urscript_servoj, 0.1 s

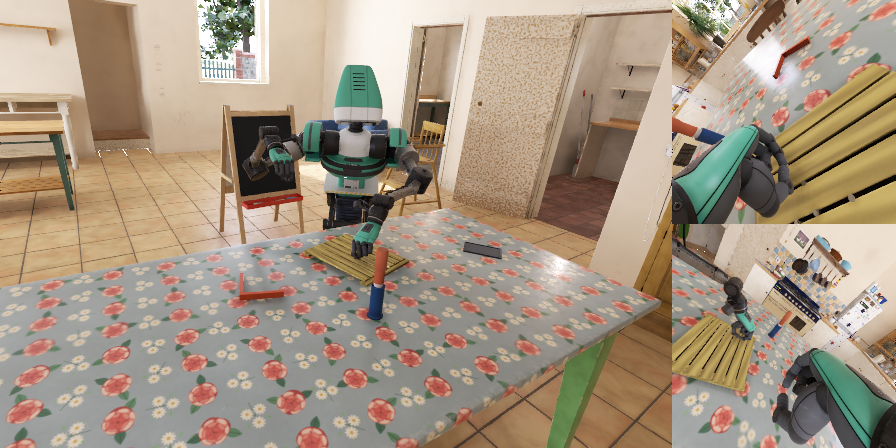R joints 53 54 -11 113 75 -79 -1, 552 -241 1009, 21 14 -97, 79 55 25, 1, tips 18 35 106, 18 59 108, 6 44 74, -10 40 66, -21 39 59. L joints 85 18 -73 56 66 -53 -1, 716 56 793, 4 6 -100, -81 59 0, 0, tips 18 -40 105, 19 -53 107, 6 -45 63, -10 -43 56, -22 -42 51. Torso joints 170. Base. Camera 1931 0 1424, -92 -3 -38, -6 100 6
servoj([0.9228, 0.9482, -0.1901, 1.9742, 1.3102, -1.3725, -0.0191]) # right
rq_move(251) # right
set_thumb([0.018, 0.035, 0.106]) # right
set_index([0.018, 0.059, 0.108]) # right
set_middle([0.006, 0.044, 0.074]) # right
set_ring([-0.010, 0.040, 0.066]) # right
set_little([-0.021, 0.039, 0.059]) # right
servoj([1.4878, 0.3185, -1.2801, 0.9806, 1.1586, -0.9209, -0.0095]) # left
rq_move(255) # left
set_thumb([0.018, -0.040, 0.105]) # left
set_index([0.019, -0.053, 0.107]) # left
set_middle([0.006, -0.045, 0.063]) # left
set_ring([-0.010, -0.043, 0.056]) # left
set_little([-0.022, -0.042, 0.051]) # left
set_torso([0.170])
set_base([0.000, 0.000, 0.0000])

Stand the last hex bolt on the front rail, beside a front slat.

set_thumb([0.018, 0.034, 0.106]) # right
set_ring([-0.010, 0.041, 0.065]) # right
servoj([1.4923, 0.2689, -1.2649, 0.9088, 1.1977, -0.9156, -0.1040]) # left
set_thumb([0.019, -0.044, 0.103]) # left
set_index([0.020, -0.049, 0.105]) # left
set_middle([0.006, -0.045, 0.064]) # left
set_base([0.000, 0.000, 0.0002])
